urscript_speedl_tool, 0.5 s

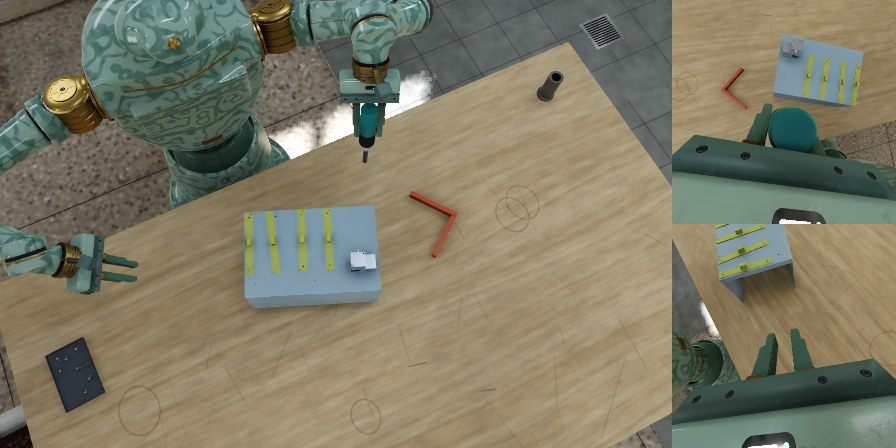R -435 1148 279, 65 76 3, 4 0 -100, 20. L 62 1001 535, 1 88 -47, -100 1 -1, 34. Base. Camera 1384, 0 95 32, 100 0 0

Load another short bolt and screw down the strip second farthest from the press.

speedl(in_tool([0.000, 0.000, 0.000, 0.00, 0.00, 0.00]), a=5) # right
rq_move(209) # right
speedl(in_tool([0.000, 0.000, 0.000, 0.00, 0.00, 0.00]), a=5) # left
rq_move(254) # left
set_base([0.039, 0.000, 0.000])
